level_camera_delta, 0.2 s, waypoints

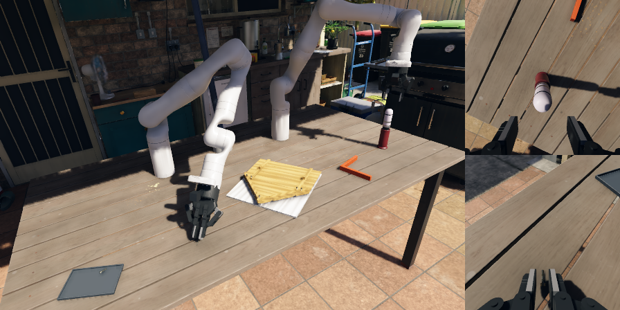R -148 604 662, -25 73 -64, -93 0 36, 14. L 691 385 1219, 0 100 1, -85 0 53, 56. Camera 641, -3 46 89, 100 7 0

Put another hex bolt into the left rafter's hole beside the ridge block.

R499509500500498500500 L500500500499500500500
